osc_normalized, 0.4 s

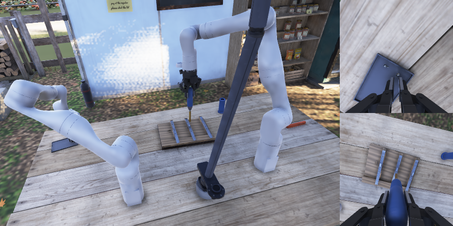R 416 -54 1041, -1 -1 -100, 20 -98 1, 32. L 525 655 802, -1 6 -100, -76 -65 -3, 10. Camera -545 268 1596, 81 -17 -56, -24 -97 -5

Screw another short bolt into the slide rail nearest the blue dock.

[0.000, 0.000, 0.000, 0.000, 0.000, 0.000, 0.48, 0.006, 0.014, 0.000, 0.016, 0.031, -0.528, 0.77]
